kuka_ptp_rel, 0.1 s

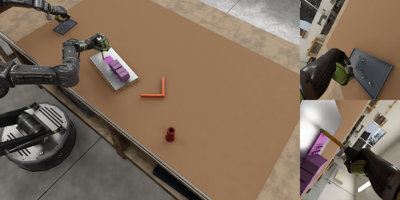R joints 92 56 -111 113 0 -84 18, 571 -378 911, 41 -90 -12, 90 42 -9, 0, tips 36 65 102, 20 36 70, 5 35 70, -9 30 66, -21 29 63. L joints 83 35 -96 83 52 -53 39, 630 164 781, 11 18 -98, -93 36 -4, 1, tips 18 -35 106, 18 -58 108, 6 -44 74, -10 -40 66, -21 -39 59. Torso joints 300. Base. Camera -36 -1171 1863, 42 35 -84, 64 -77 0

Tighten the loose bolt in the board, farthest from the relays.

L: GRIP(0.0)
